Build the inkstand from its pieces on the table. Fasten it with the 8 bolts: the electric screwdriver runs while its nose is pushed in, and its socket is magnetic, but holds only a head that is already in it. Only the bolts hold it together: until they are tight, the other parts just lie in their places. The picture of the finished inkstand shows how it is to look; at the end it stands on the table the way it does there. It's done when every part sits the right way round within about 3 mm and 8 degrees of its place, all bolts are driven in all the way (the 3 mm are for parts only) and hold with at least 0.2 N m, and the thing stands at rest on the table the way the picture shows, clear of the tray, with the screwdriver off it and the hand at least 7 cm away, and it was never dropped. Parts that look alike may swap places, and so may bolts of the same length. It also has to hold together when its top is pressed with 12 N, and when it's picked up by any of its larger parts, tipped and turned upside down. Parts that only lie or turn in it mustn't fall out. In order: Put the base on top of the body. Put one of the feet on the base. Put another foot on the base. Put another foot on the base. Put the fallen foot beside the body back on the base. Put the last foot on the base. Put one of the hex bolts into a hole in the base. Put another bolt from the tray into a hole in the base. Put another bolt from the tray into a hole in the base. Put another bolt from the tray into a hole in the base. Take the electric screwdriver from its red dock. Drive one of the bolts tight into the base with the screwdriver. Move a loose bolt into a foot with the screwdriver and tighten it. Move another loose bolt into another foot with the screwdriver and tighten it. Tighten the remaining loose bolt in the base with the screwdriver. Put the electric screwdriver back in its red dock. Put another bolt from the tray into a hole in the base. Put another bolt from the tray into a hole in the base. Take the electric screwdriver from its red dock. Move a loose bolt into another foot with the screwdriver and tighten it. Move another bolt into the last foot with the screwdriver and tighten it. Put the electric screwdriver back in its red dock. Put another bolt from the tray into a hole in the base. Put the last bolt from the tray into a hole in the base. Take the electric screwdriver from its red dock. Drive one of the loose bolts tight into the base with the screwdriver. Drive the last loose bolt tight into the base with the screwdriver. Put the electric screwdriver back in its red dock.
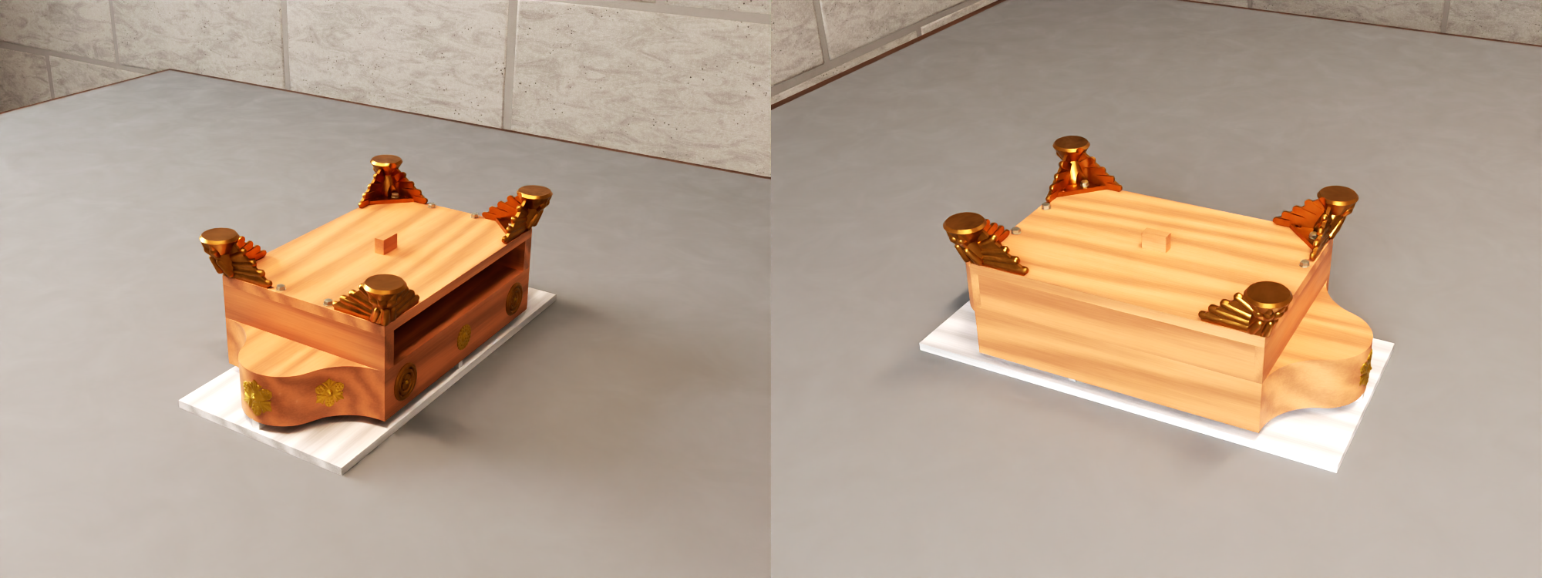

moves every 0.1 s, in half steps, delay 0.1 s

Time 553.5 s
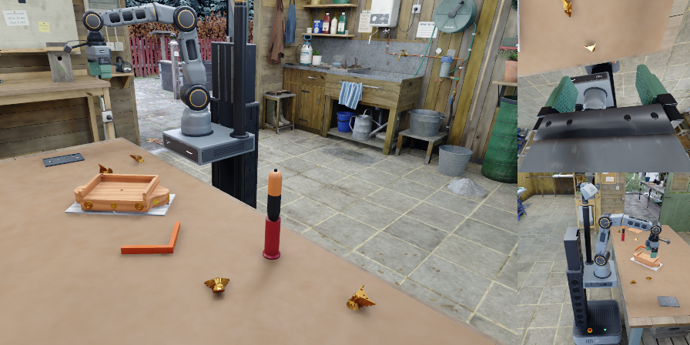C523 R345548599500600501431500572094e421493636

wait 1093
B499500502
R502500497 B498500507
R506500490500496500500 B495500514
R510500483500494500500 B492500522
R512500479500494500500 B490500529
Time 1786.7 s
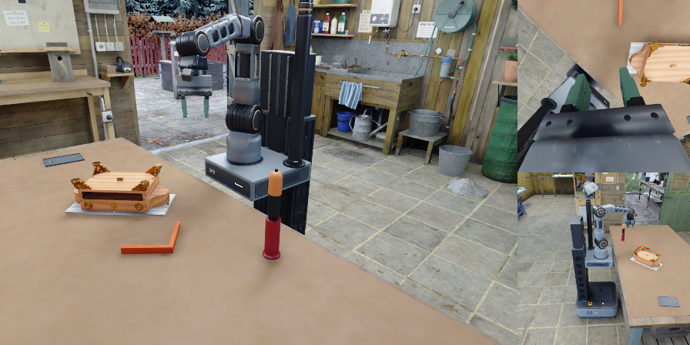C523 R453560496504597475401500484048e489501584

R478500513500508500500 B487500459
R478500513500508500500 B485501452
R480500514500506500500 B483501446
R482500515500506500500 B482501441
R486500512500506500500 B480501437
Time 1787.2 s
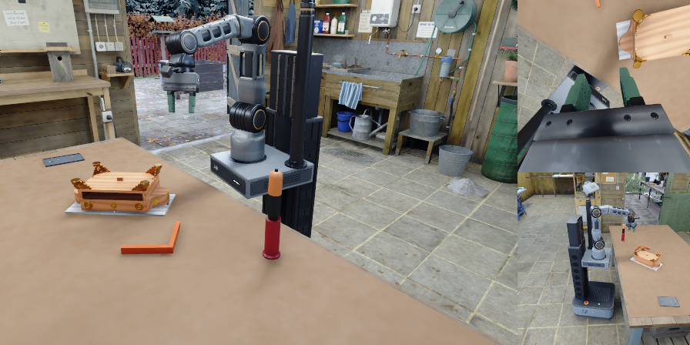C523 R439560513499597475400500506048e495502591

R487498513 B478501432
R487500513500504500500 B477502427
R487500513500506500500 B476502423
R488500512 B475502419
R494500510500504500500 B473502418
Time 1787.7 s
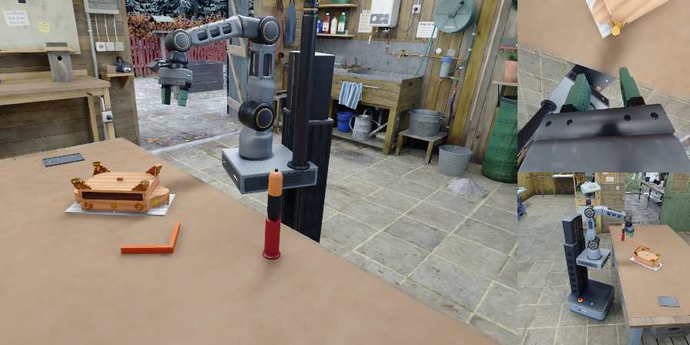C523 R428560541491597476407500536048e506502598

R497500510 B473502415
R497500510502502501500 B472502413
R496500507502502501500 B472502412
R497500505500502500500 B472503411
R500500504 B472503411
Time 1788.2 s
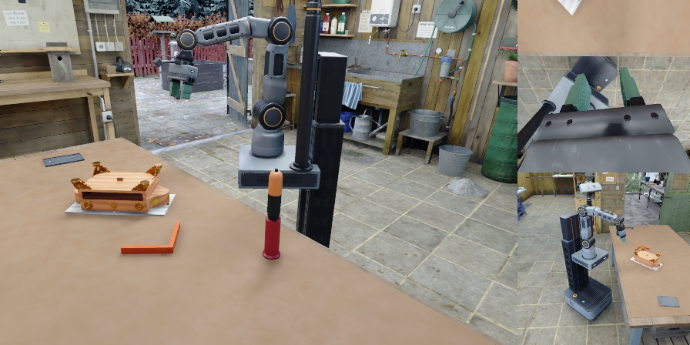C523 R429560574484597481424500564048e521502602

R499500502 B472503413
R502500497 B473502416
R501498494 B474502418
R498500492500498500500 B474502419
B475502420
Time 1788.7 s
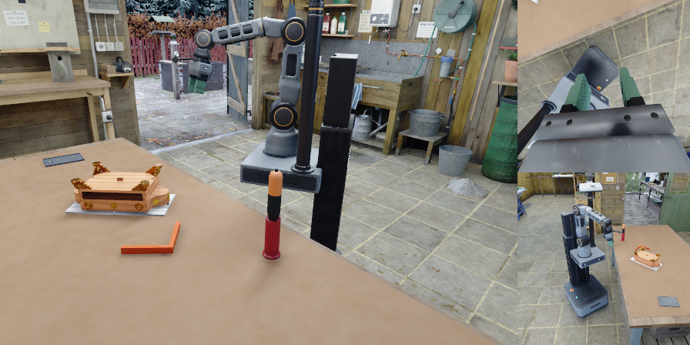C523 R439560604479597487447500585048e536502602

R500500493500498500500 B477502425
R497502489500498500500 B478502429
R497500486500496500500 B479502434
R496500484500496500500 B480502440
R494500482500494500500 B482502446
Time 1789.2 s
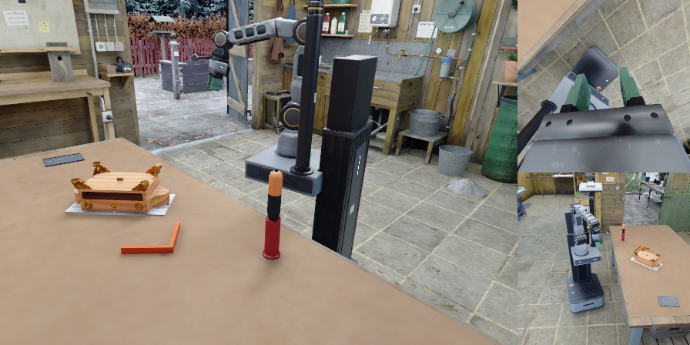C523 R454560622476597492468500595048e547502599

R494500480500494500500 B485501452
R492500481500494500500 B487501458
R491500480500494500500 B488501463
R492500481 B490501469
R492500481500496500500 B493501477
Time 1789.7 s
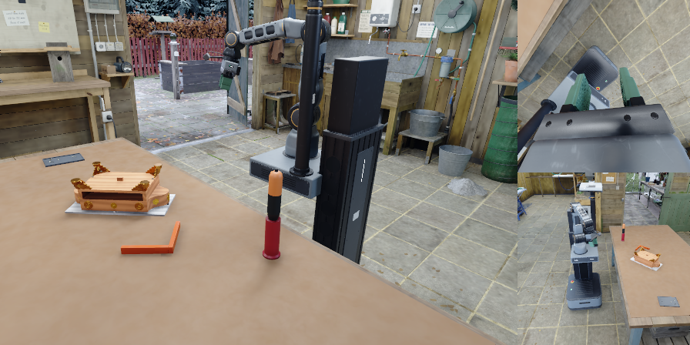C523 R464560628475597495479500598048e553502596

R489500479500494500500 B496501484
R490500478500492500500 B498501490
R490500478500492500500 B501501496
R492500481500494500500 B508501499
R494500487500496500500 B518501499
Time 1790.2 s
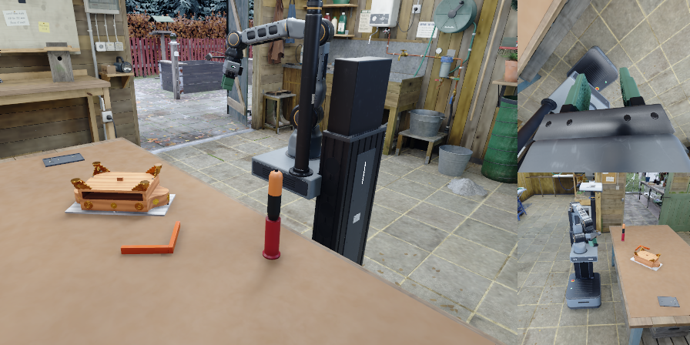C523 R464560625476597495477499597048e553501596

B528501497
B536500493
R501500505 B544500492
R500500507498502499500 B552500493
R500500504 B559500495
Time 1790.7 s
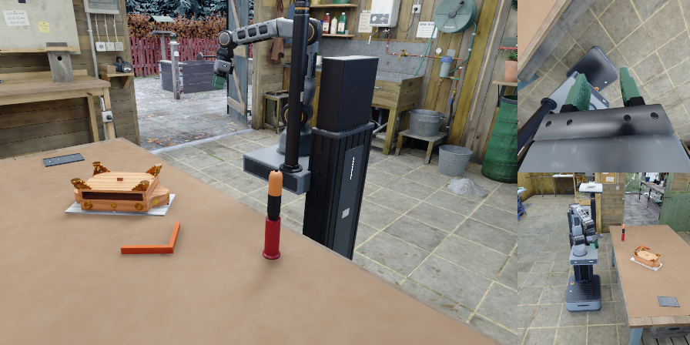C523 R451560636476597494475499597048e539501610

R499502502500500500500 B564499494
B568499494
B572499496
R497500501 B573499497
B573499497
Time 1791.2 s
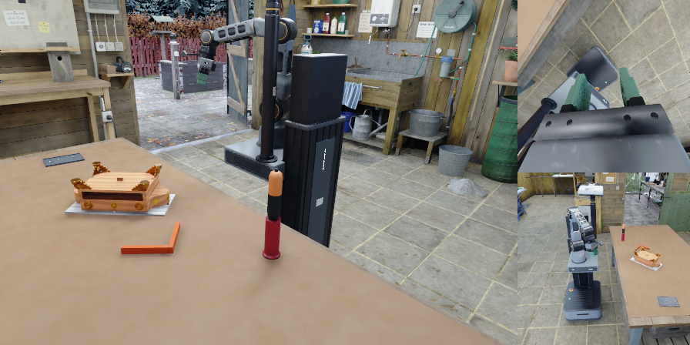C523 R427560662476597494476500597048e515501636

R501500498 B572499498
B570499499
R499500497500498500500 B566499499
B561499500
R499500497 B556499501
